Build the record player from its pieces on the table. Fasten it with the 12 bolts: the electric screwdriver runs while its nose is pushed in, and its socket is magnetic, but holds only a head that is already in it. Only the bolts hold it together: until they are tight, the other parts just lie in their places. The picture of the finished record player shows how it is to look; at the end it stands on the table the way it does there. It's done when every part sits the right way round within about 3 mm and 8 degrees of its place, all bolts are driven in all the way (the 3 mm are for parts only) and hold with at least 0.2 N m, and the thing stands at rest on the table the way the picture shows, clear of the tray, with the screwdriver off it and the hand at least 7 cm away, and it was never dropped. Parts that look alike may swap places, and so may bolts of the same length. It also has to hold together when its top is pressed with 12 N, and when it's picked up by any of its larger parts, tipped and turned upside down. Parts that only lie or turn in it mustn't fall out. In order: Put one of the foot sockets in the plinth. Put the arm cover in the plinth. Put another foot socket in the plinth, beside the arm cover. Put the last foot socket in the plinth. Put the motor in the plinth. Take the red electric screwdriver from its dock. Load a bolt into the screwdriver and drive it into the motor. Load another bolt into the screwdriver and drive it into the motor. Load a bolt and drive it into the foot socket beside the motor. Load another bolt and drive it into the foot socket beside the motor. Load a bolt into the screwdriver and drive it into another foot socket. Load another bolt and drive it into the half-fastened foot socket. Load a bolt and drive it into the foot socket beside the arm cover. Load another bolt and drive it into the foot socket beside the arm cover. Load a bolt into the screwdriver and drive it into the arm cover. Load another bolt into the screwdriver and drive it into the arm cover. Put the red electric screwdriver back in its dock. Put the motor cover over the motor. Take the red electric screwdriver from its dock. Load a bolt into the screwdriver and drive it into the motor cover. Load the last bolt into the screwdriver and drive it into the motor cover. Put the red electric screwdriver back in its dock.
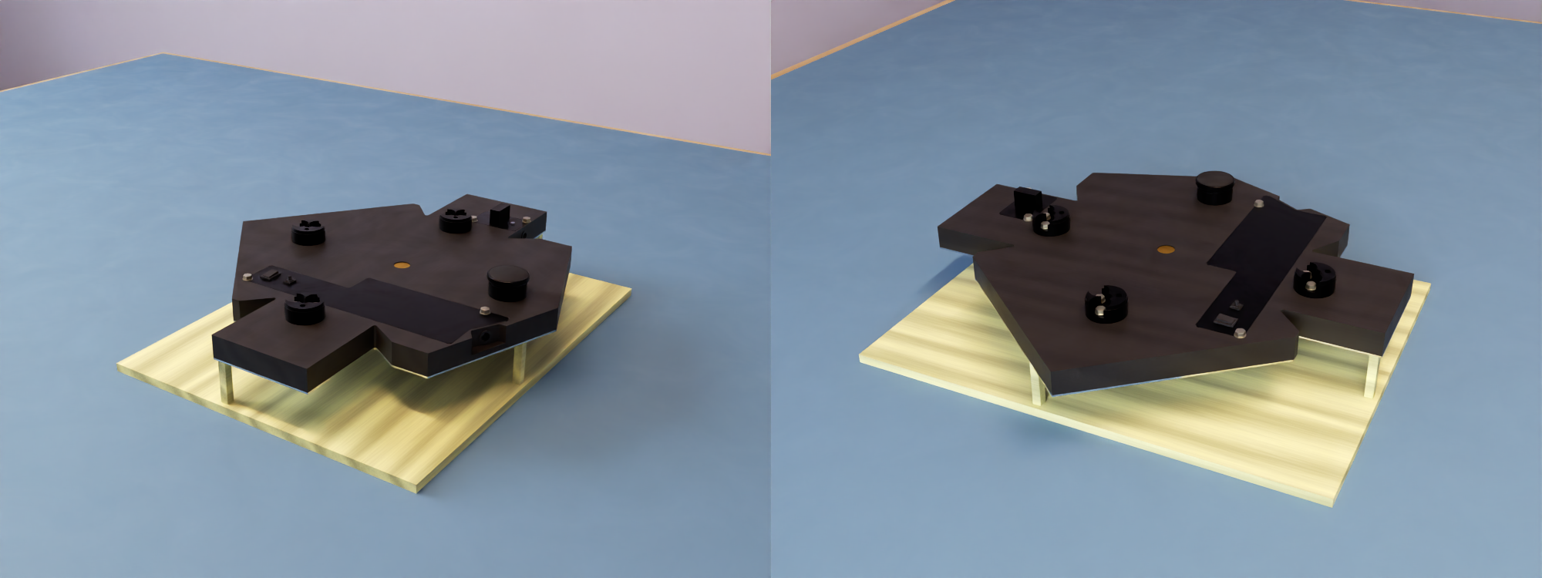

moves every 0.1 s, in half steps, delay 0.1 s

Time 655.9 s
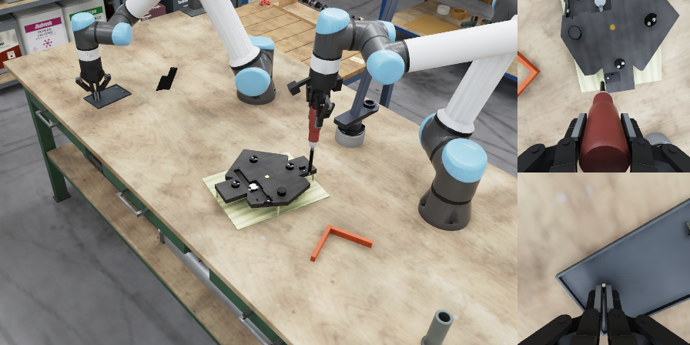C540 R361759666501600497595500530002 L549700554496600499466500594036

L500484502
L500484500
L500488500
L500492500
L500496500
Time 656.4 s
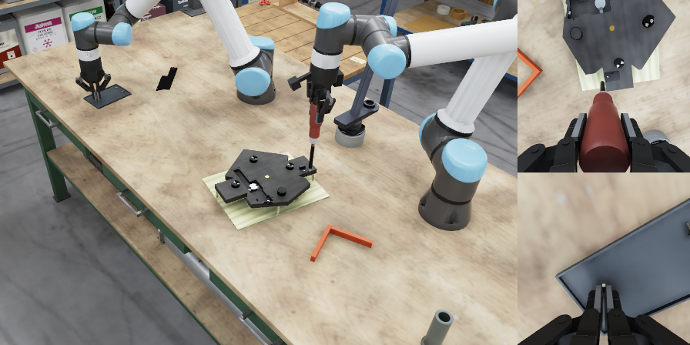C540 R361759666501600497595500530002 L549697554496600499466500594036

hold
hold
hold
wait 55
R500500500 L498494500
R500496500 L496488503
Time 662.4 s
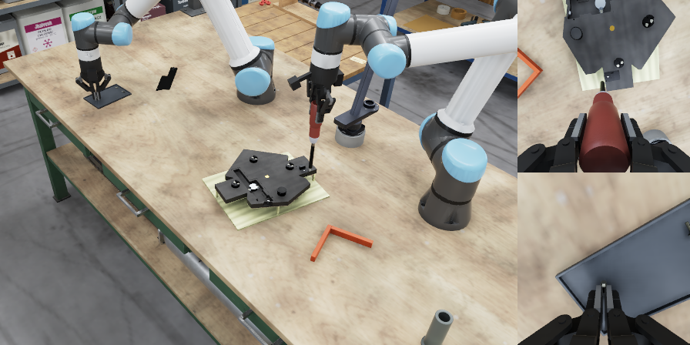C540 R361759666501600497595500530002 L549697554496600499466500594036

R502488500 L489482506
R505476497502502498500 L476478511
R513466493503506495500 L461476518
R523462485509512492500 L445472528
R538464476514516487500 L430474535
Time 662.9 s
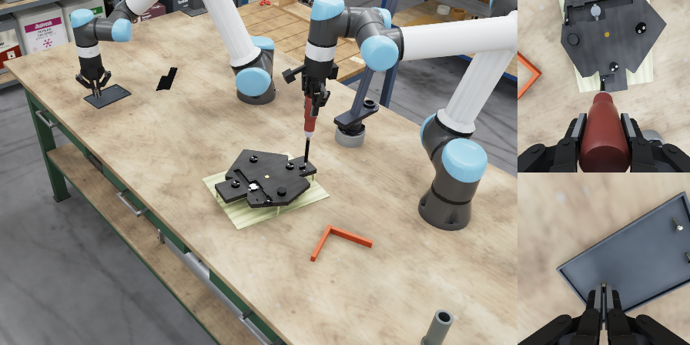C540 R363754665503600498596498528002 L544692557497600498466500594036

R554468466519522482500 L416480540
R571478459522528477500 L411486541502500502500
R582488452527534472500 L409486544
R587494449528536470500 L411486545
R589492447528538470500 L410484548
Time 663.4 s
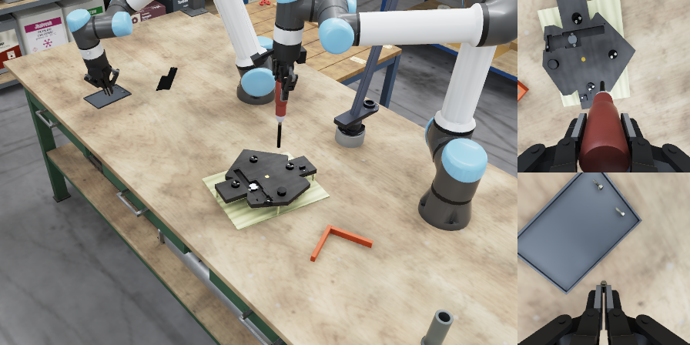C540 R379747655520597512598479503002 L522687568497600499466500594036

R590490442528538470500 L409484546
R588492443530538469500 L407484546
R587494445530540467500 L411486545
R587494447528540468500 L415486544
R585492447526538468500 L422486539
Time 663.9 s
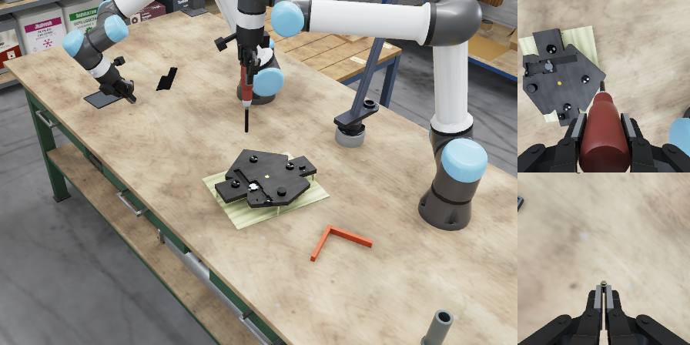C540 R400745642547585524586461467002 L500684579497600499466500594036

R585492447528538470500 L438488534
R584492444528540470500 L452490526
R588494443528540470500 L467492519
R590494442528540470500 L480496510500500502500
R592492440528540470500
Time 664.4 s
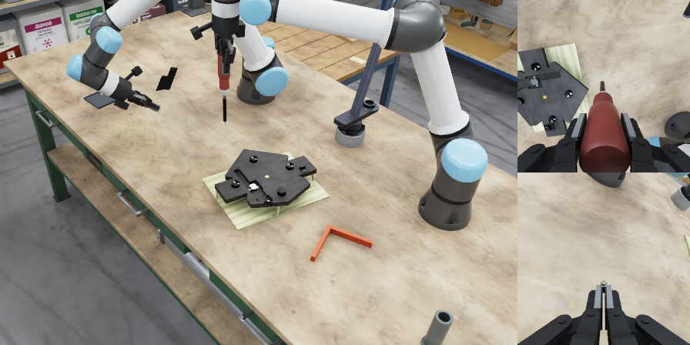C540 R425743626578560520552456427002 L482681589497600499466500594036

R590490442526540468500 L498498500
R588492443526540470500
R588494441528540470500
R588492441528540470500
R586490441527540472500
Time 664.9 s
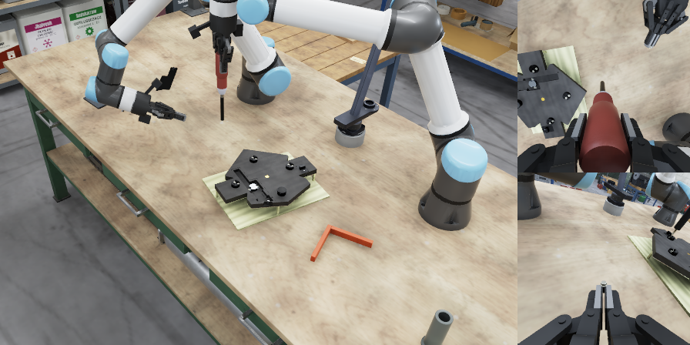C540 R449741610594533501512470405002 L481681589496600499466499594036

R580492444525538474500
R573494450525536474500
R561494459520530479500
R544494468515522485500
R532496477510516490500
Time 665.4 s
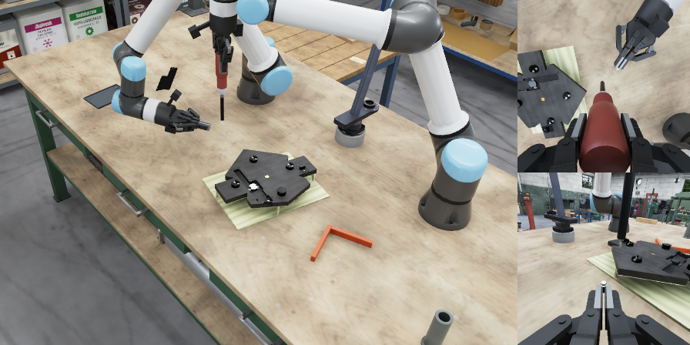C540 R470739596596513477477493403002 L481681589496600499466499594036

R520498488507510492500
hold
hold
hold
hold
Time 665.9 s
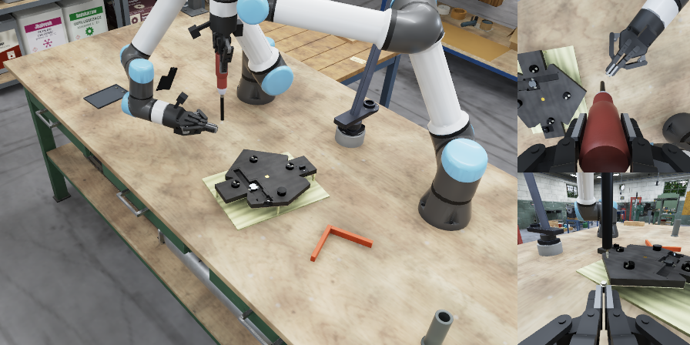C540 R474738592595509470470500405002 L481681589496600499466499594036

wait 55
L504498497
L513500493
L526502486
L541506479
L555506472
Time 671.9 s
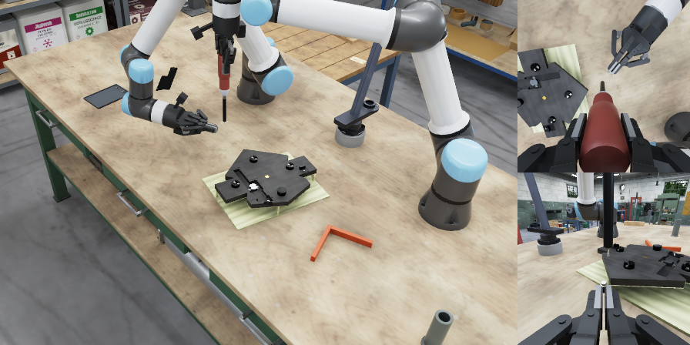C540 R474738592595509470470500405002 L484681588496600499466499594036

L571508467
L582508462
L588512461500500500500
L589512457
L591512454
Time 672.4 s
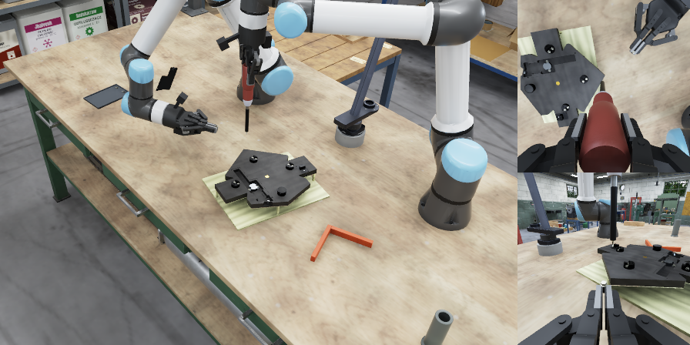C540 R474738592595509470470500405002 L503684579495600500466499594036

L589510455
L588510453
L587510455500500498500
L587512457
L584514460
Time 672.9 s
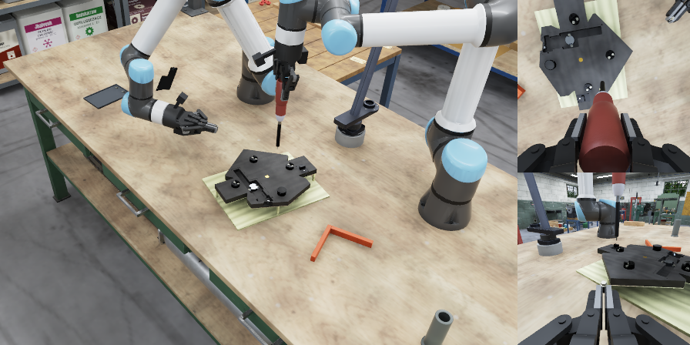C540 R474738592595509470470500405002 L527688566495600500466498594036

L576516464500500500500
L561520471
L548524478
L534524485
L519522492
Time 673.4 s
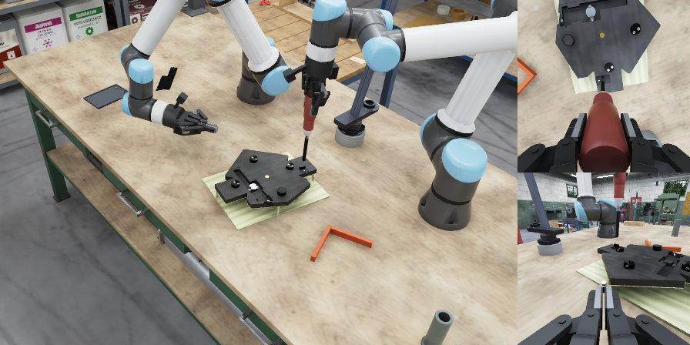C540 R474738592595509470470500405002 L545693558494600501466497594036

L509518496500500498500
L504512497
L500506498
hold
hold
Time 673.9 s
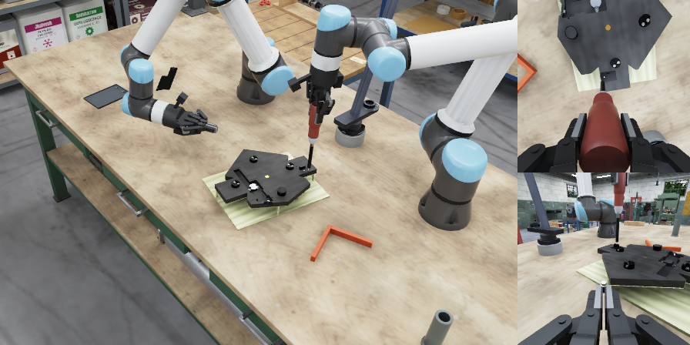C540 R474738592595509470470500405002 L549699556495600500466498594036

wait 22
L500500500
hold
L502500500
L502500500
L500502500
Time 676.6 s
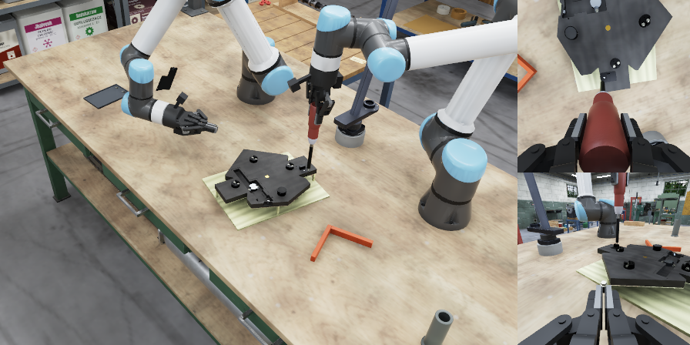C540 R474738592595509470470500405002 L549699556495600500466498594036

L500502500
L500502500
L500502500
hold
hold
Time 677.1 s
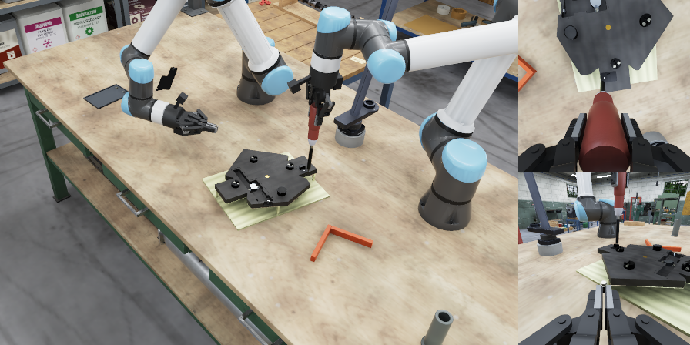C540 R474738592595509470470500405002 L549700556495600500466498594036

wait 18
L500498502
hold
L500500500
L500502498
L498504500
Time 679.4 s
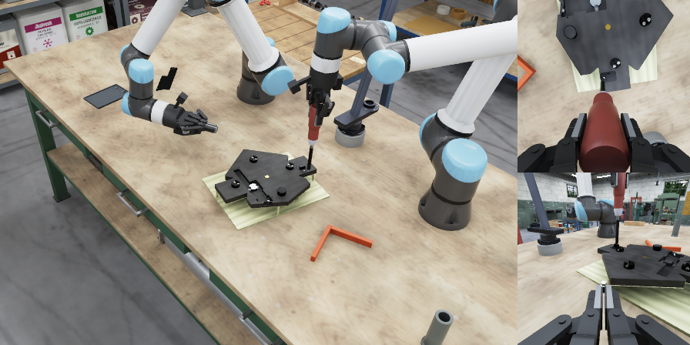C540 R474738592595509470470500405002 L549700556495600500466498594036

hold
L500500500
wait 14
L500500500
L500502500
L500504500
L500508500
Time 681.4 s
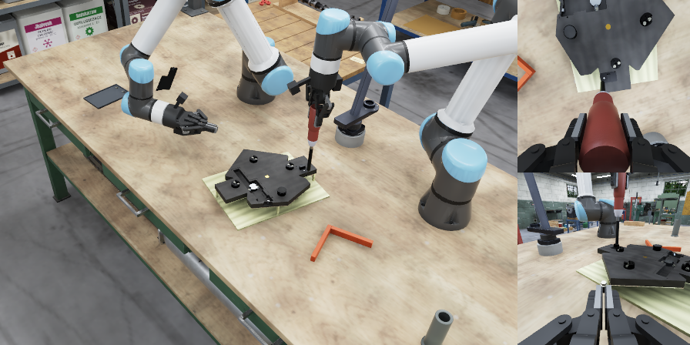C540 R474738592595509470470500405002 L548701556495600500466498594036

L500510500
hold
L500508500
hold
L500508502
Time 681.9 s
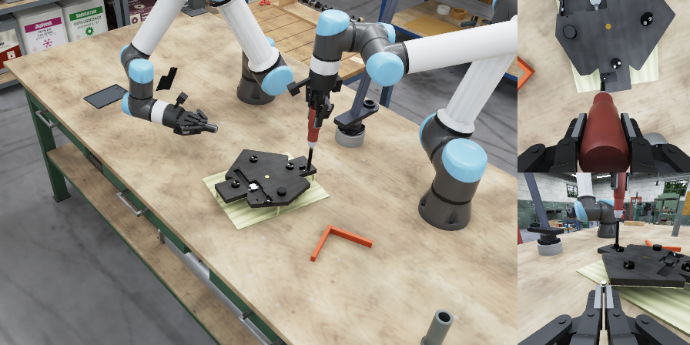C540 R474738592595509470470500405002 L548702556496600500466498594036

hold
L502508500
hold
hold
hold
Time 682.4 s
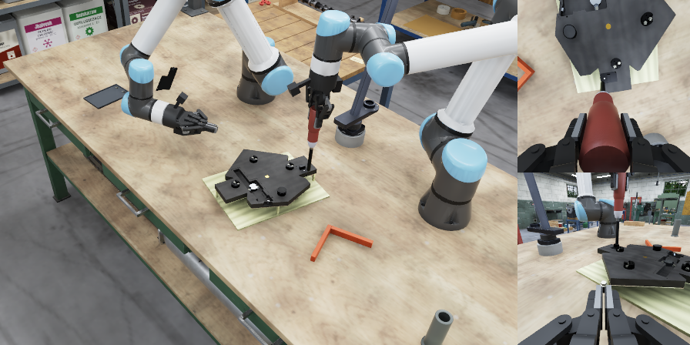C540 R474738592595509470470500405002 L549702556495600500466498594036

hold
hold
hold
hold
hold
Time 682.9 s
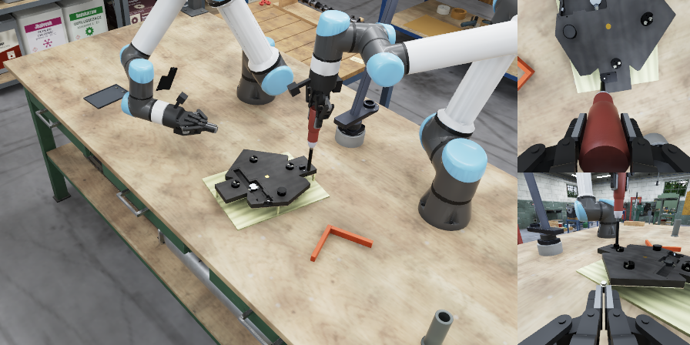C540 R474738592595509470470500405002 L549702556495600500466498594036

hold
hold
hold
hold
hold
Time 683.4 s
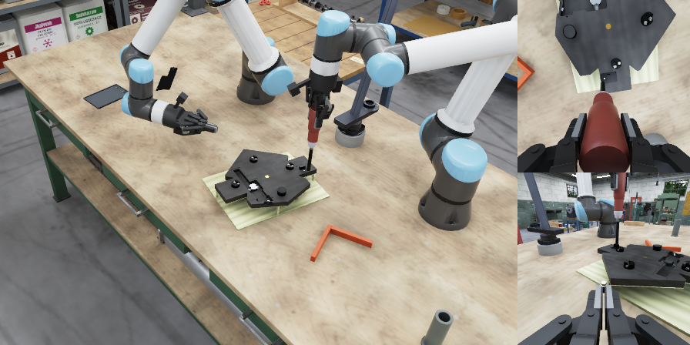C540 R474738592595509470470500405002 L549702556495600500466498594036

hold
hold
L500506500
hold
hold
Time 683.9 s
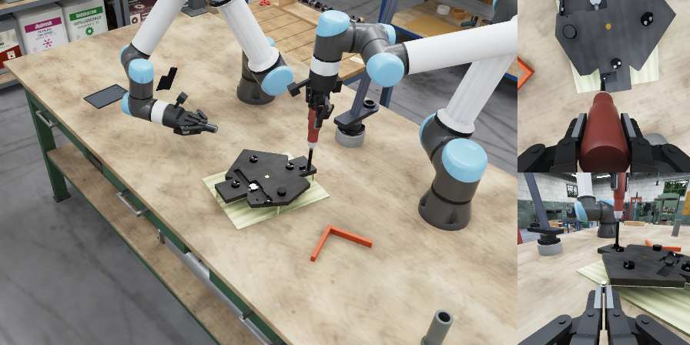C540 R474738592595509470470500405002 L549702556495600500466498594036

L500508502
hold
hold
hold
hold
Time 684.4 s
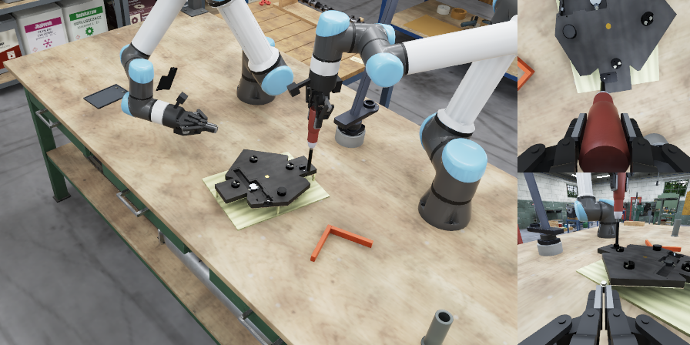C540 R474738592595509470470500405002 L548703556495600500466498594036

hold
L500506500
hold
hold
L502506500
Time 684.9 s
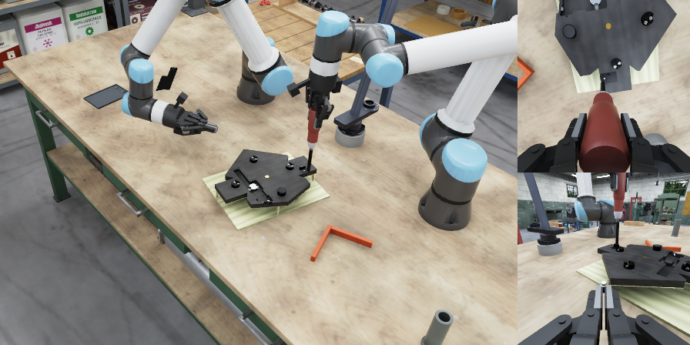C540 R474738592595509470470500405002 L548703556496600500466498594036

hold
L500508500
hold
hold
hold
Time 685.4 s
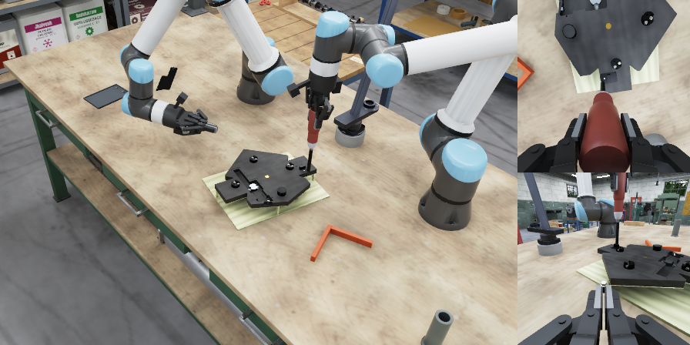C540 R474738592595509470470500405002 L548703556496600500466498594036

hold
hold
hold
hold
hold
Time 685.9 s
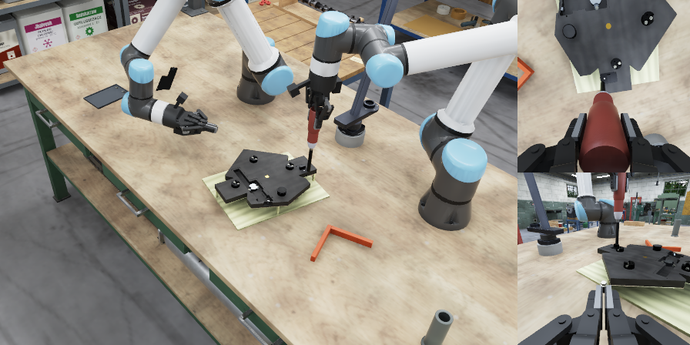C540 R474738592595509470470500405002 L548703556496600500466498594036

hold
hold
hold
hold
hold
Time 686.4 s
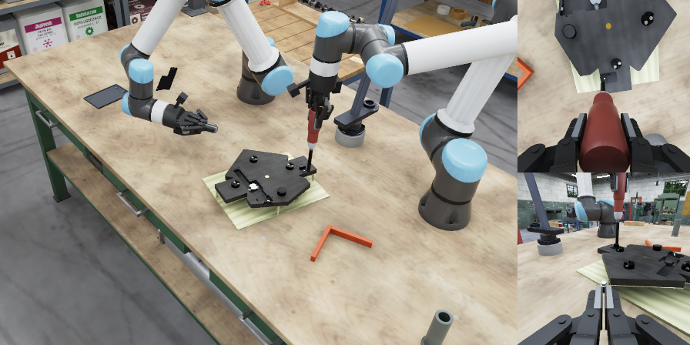C540 R474738592595509470470500405002 L548703556496600500466498594036

hold
hold
hold
hold
hold
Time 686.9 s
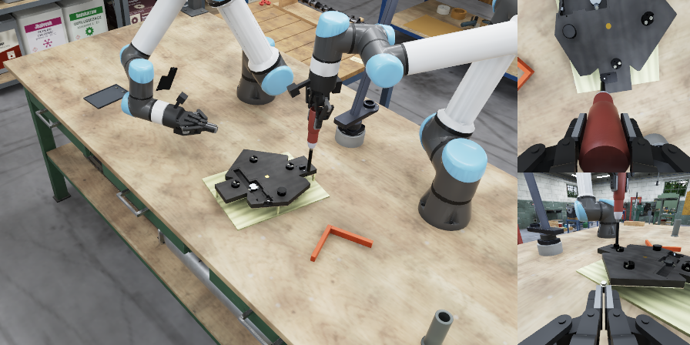C540 R474738592595509470470500405002 L548703556496600500466498594036

hold
hold
hold
hold
hold
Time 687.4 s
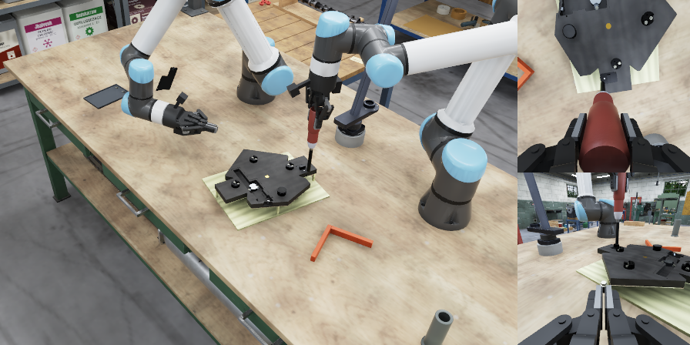C540 R474738592595509470470500405002 L548703556496600500466498594036

hold
hold
hold
hold
hold
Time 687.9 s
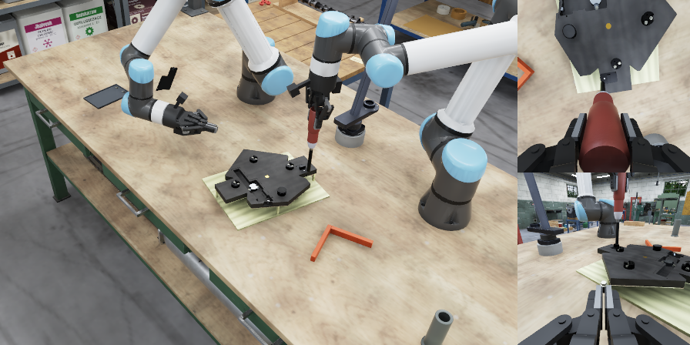C540 R474738592595509470470500405002 L548703556496600500466498594036

hold
hold
hold
hold
hold
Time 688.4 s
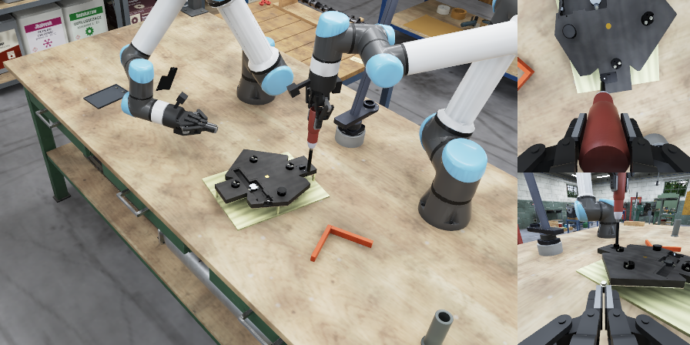C540 R474738592595509470470500405002 L548703556496600500466498594036

hold
hold
hold
hold
hold
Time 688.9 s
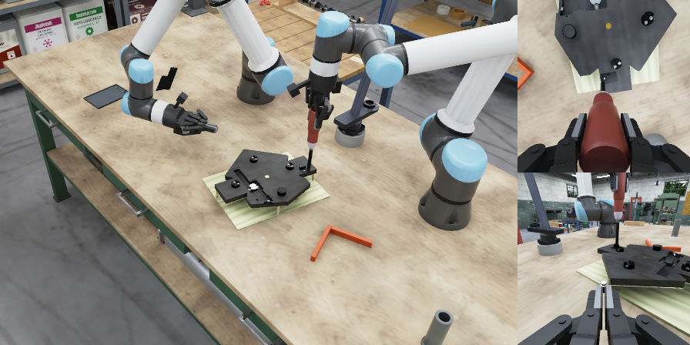C540 R474738592595509470470500405002 L548703556496600500466498594036

hold
hold
hold
hold
hold
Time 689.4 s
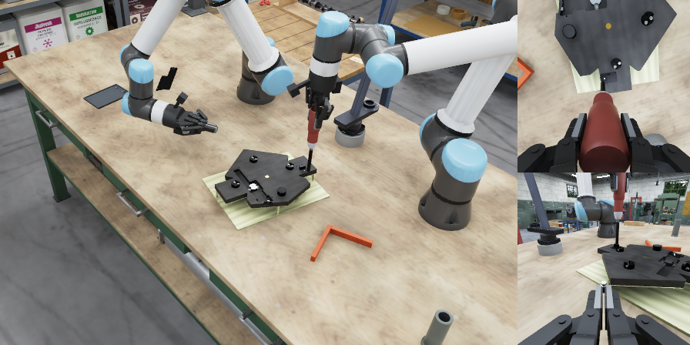C540 R474738592595509470470500405002 L548703556496600500466498594036

hold
hold
hold
hold
hold
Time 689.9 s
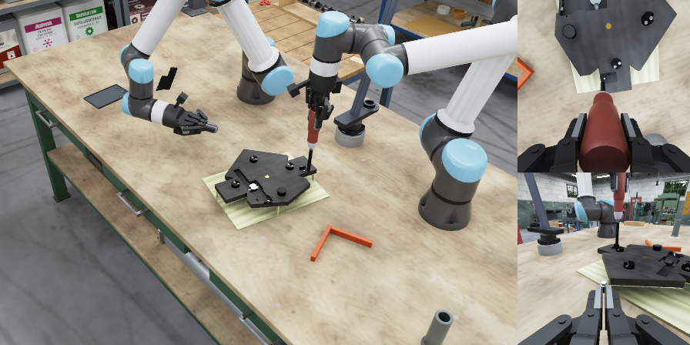C540 R474738592595509470470500405002 L548703556496600500466498594036

hold
hold
hold
hold
hold
